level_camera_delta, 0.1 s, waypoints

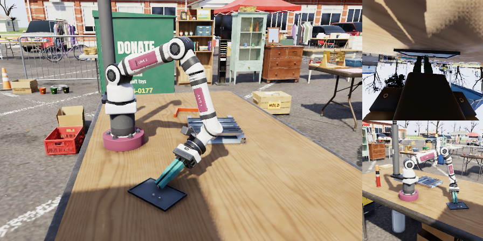R -61 432 700, -66 49 -57, 65 0 -76, 6. Camera 455, 0 32 95, 100 0 0

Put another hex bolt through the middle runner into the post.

R499501500500500500494
